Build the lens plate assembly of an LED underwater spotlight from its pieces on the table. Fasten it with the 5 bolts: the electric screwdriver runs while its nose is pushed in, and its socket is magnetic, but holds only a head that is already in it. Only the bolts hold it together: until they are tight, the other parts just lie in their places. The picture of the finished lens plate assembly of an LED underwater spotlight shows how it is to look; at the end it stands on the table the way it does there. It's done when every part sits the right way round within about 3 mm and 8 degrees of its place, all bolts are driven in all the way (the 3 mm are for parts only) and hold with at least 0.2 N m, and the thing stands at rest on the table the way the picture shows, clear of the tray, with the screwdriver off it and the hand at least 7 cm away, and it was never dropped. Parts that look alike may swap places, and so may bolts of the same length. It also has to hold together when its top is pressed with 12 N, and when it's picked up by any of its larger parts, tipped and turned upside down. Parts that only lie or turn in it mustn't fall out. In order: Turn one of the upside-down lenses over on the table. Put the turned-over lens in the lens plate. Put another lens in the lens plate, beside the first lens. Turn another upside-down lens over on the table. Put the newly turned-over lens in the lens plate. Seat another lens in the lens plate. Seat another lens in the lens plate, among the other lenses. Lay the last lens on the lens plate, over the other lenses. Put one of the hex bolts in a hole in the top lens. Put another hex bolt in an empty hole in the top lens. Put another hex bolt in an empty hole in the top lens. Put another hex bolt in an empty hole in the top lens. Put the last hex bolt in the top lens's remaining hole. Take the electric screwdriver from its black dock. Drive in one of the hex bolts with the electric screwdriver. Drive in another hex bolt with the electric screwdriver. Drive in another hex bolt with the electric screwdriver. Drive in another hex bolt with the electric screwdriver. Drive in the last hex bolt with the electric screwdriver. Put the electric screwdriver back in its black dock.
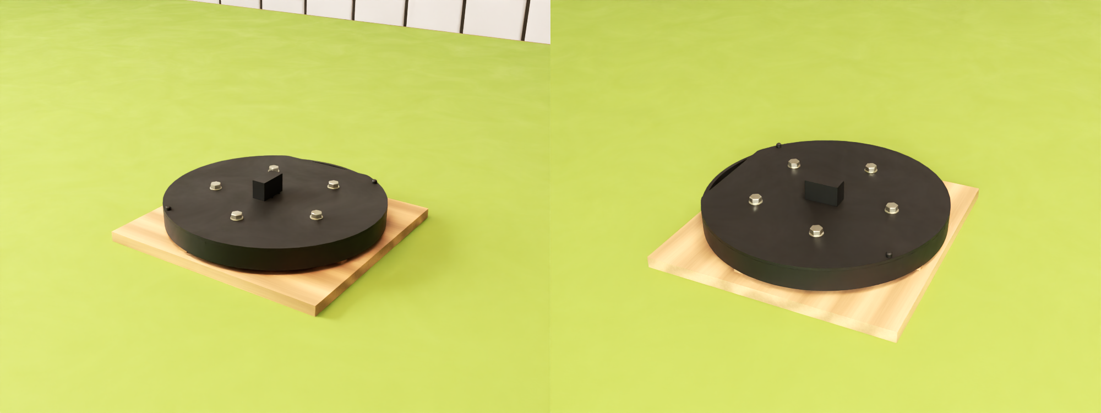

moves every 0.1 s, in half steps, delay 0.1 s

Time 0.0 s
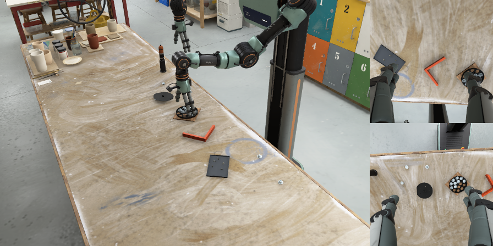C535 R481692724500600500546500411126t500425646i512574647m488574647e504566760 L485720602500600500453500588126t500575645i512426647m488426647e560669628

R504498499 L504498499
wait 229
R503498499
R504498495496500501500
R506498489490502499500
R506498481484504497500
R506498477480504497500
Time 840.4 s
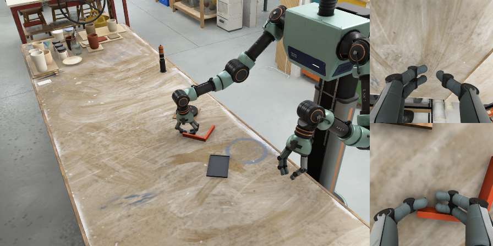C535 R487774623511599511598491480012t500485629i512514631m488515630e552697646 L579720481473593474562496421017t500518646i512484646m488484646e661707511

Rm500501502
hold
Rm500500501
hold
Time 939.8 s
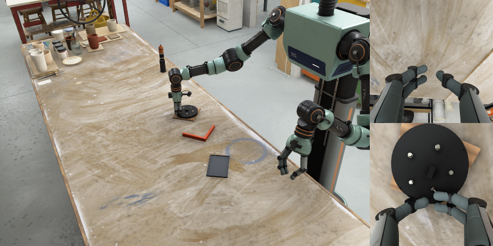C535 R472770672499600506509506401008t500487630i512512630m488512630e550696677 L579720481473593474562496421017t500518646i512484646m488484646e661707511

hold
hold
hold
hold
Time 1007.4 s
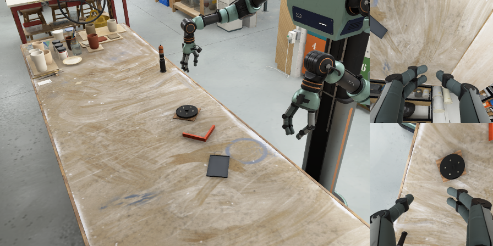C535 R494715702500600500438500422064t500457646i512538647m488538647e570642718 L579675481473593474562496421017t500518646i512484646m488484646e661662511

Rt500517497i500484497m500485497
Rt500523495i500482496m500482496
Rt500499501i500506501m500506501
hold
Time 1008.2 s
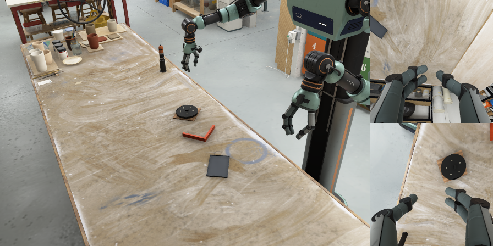C535 R494715702500600500438500422056t500463646i512536647m488536647e571641719 L579675481473593474562496421017t500518646i512484646m488484646e661662511

B500493500
B499485500
B499476500
B499467500
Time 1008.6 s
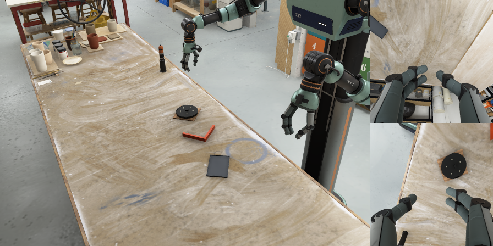C535 R494715704500600501438501422057t500462646i512537647m488536647e570641721 L578675483473593475562497421017t500518646i512484646m488484646e660662514

B499459500
B498451500
B497446500
B497441500
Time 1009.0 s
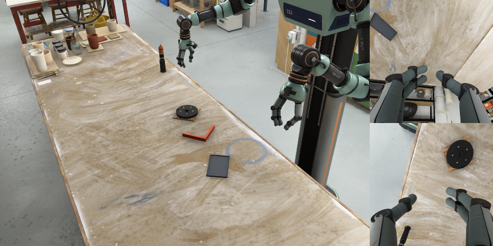C535 R486715719500600501438501422058t500462646i512537647m488536647e563641736 L571675498473593475562497421017t500518646i512484646m488484646e653662528

B498436500
B498430501
B497427501
B497427500
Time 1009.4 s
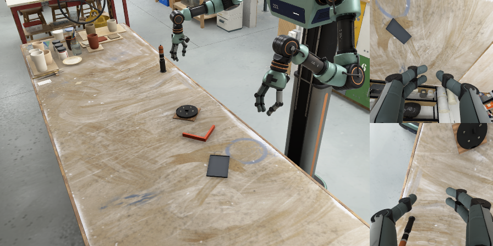C535 R476715742500600501438501422058t500462646i512537647m488536647e552641760 L560675521473593475562497421017t500518646i512484646m488484646e642662552

B497426500
B497425500
B497426500
B497431500
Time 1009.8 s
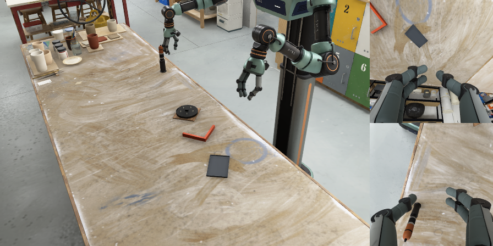C535 R462715771500600500438500421058t500462646i512537647m488536647e539641788 L547675550473593474562496422017t500518646i512484646m488484646e629662580

B497435500
B498437500
B498444500
B498450500
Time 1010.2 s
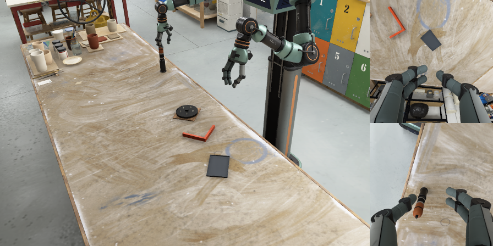C535 R450716796500600500438500422058t500462646i512537647m488536647e527641813 L535675576473593474562496422017t500518646i512484646m488484646e618662605

B498457500
B499464500
B499473500
B499482500
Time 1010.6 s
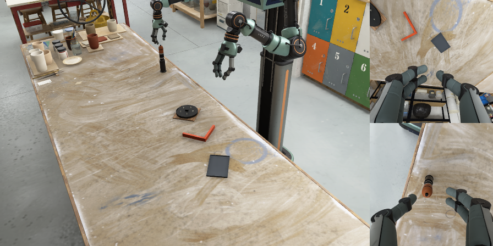C535 R442716813500600500438500421058t500462646i512537647m488536647e519641829 L527675593473593474562496422017t500518646i512484646m488484646e610662622

B499491500
hold
hold
hold
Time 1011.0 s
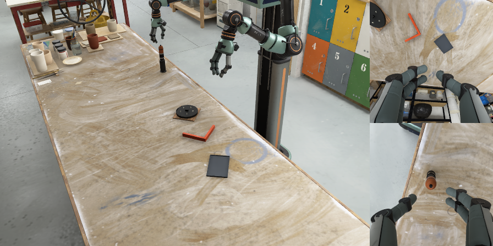C535 R441716818500600500438500422058t500462646i512537647m488536647e517641834 L525675597473593474562496422017t500518646i512484646m488484646e608661626

hold
hold
hold
hold
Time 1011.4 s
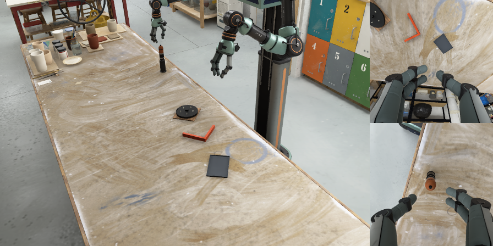C535 R441715817500600500438500421058t500462646i512537647m488536647e517641834 L525675596473593474562496422017t500518646i512484646m488484646e608662626

hold
hold
hold
hold
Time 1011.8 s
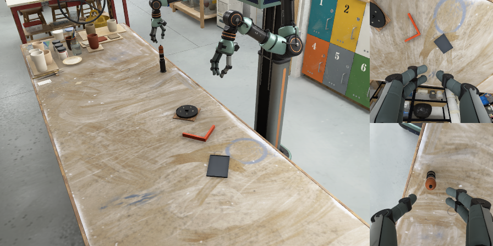C535 R441715817500600500438500422058t500462646i512537647m488536647e517641834 L525675596473593474562496422017t500518646i512484646m488484646e608662627

hold
hold
hold
hold
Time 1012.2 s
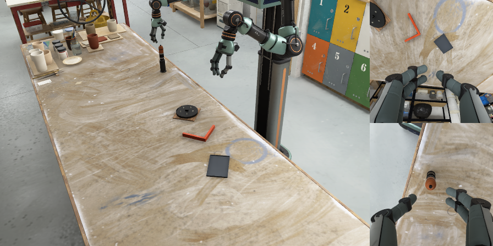C535 R441715817500600500438500421058t500462646i512537647m488536647e517641834 L525675597473593474562496422017t500518646i512484646m488484646e608662626

hold
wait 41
R504500499
R507504498
R509514497
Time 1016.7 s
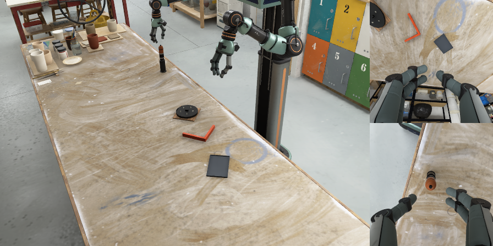C535 R441716817500600500438500422058t500462646i512537647m488536647e517641834 L525675596473593474562496422017t500518646i512484646m488484646e608662626

R510528495
R509544497
R509558499
R506570500
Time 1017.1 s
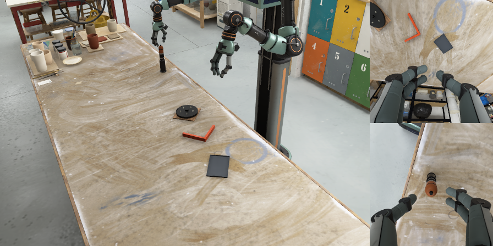C535 R442723817500600500438500421058t500462646i512537647m488536647e518645832 L525675596473593474562496422017t500518646i512484646m488484646e608662627

R503574499
R503572499
R503564499
R503554499
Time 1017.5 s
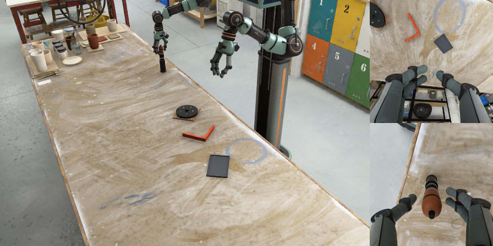C535 R443739816501600500438500421058t500462646i512537647m488536647e518653823 L525675596473593474562496422017t500518646i512484646m488484646e608662626

R500538500
R502526501
R501514503
R504508501
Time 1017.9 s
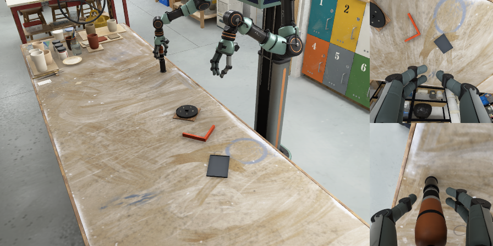C535 R443746816500600500438501421058t500462646i512537647m488536647e516656817 L525675596473593474562496422017t500518646i512484646m488484646e608662626

hold
hold
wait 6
R502500501
R502504501
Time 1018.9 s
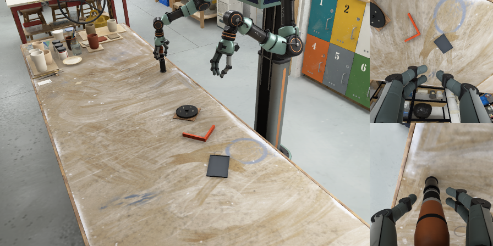C535 R443747816500600500438500421058t500462646i512537647m488536647e516656816 L525675596473593474562496422017t500518646i512484646m488484646e608662626

R503506499
R503504499
R502506501
R502498501
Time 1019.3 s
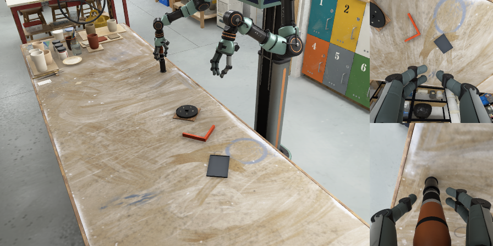C535 R443748816500600500438500421058t500462646i512537647m488536647e515656815 L525675596473593474562496422017t500518646i512484646m488484646e608662626

hold
hold
hold
hold
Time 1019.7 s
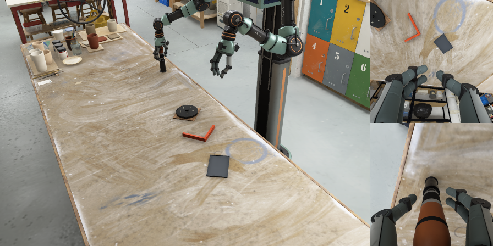C535 R443748816500600500438500421058t500462646i512537647m488536647e515656815 L525675596473593474562496422017t500518646i512484646m488484646e608662627

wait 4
Rt500502500i500498500m500498500
Rt500505500i500495500m500495500
hold
Rt500505500i500495500m500495500
Rt500506500i500495500m500495500
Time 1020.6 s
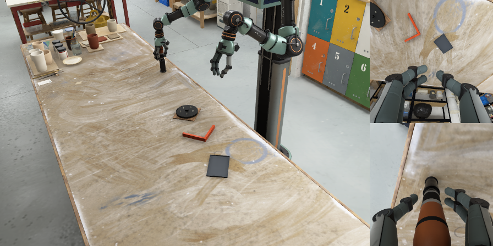C535 R443748816500600500438500421051t500465646i512533647m488533647e515656815 L525675596473593474562496422017t500518646i512484646m488484646e608662627

Rt500506500i500495500m500495500
Rt500506500i500495500m500494500
Rt500506500i500495500m500494500
Rt500506500i500495500m500494500
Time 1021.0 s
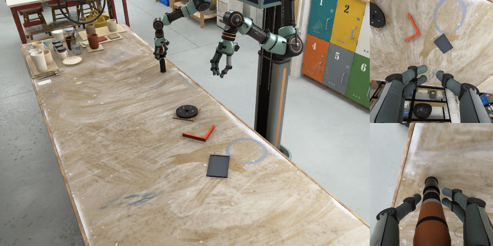C535 R443748816500600500438500421039t500472646i512528647m488528647e515656815 L525675596473593474562496422017t500518646i512484646m488484646e608662626

Rt500506500i500495500m500494500
Rt500506500i500495500m500494500
Rt500501500i500495500m500494500
Rt500500499i500495500m500497500
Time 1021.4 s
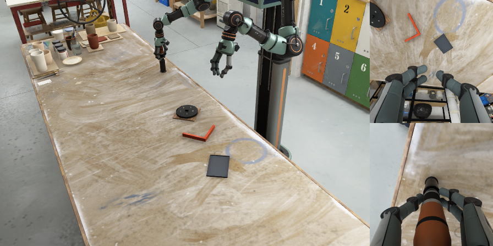C535 R443748816500600501438501421027t500477646i512522647m488521647e515656815 L525675596473593474562496422017t500518646i512484646m488484646e608662626

Rt500504499i500499500
Rt500516495i500493498m500491497
Rt500525490i500486494m500483493
R502498501t500529486i500480492m500479491
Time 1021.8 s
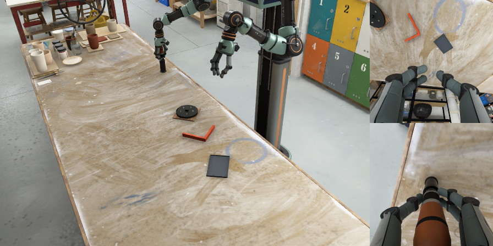C535 R443748816500600501438501421025t500478646i512520647m488519647e515656815 L525675596473593474562496422017t500518646i512484646m488484646e608662626

Rm500479491
Rm500479491
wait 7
R502492501
R503486499
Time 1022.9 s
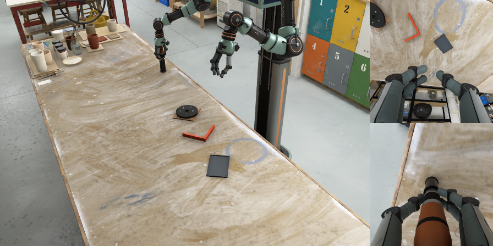C535 R443748816500600500438501421022t500480645i512519646m488519647e515656815 L525675596473593474562496422017t500518646i512484646m488484646e608662626

R503472499t500527487
R504456499
R506442500
R507432498
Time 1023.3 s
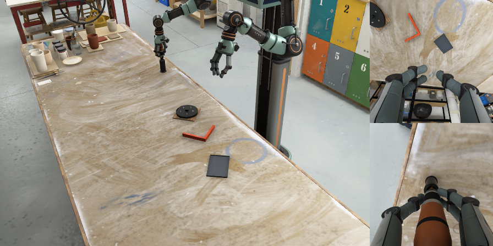C535 R443742816500600501438501421022t500480645i512519646m488519647e517655819 L525675596473593474562496422017t500518646i512484646m488484646e608662626

R506428496
R501428492m500478491
R497438476
R499450453
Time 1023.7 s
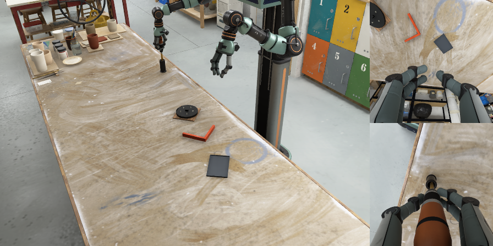C535 R443728815500600501438500421022t500480645i512519646m488519647e519650827 L525675597473593474562496422017t500518646i512484646m488484646e608662626

R501468427
R505482409
R504490398
R501494395
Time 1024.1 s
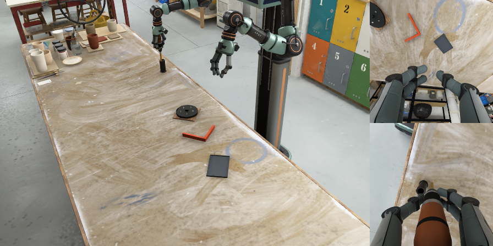C535 R443723800500600501438500421022t500480645i512519646m488519647e519653824 L525675597473593474562496422017t500518646i512484646m488484646e608662627

R499496388
R498496390
R500496386
R499498388
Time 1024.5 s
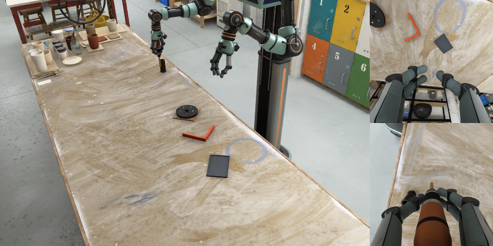C535 R442723777500600500438500422022t500480645i512519646m488519647e517662807 L525675596473593474562496422017t500518646i512484646m488484646e608662627

R502498393
R503496396
R502494404
R502494412
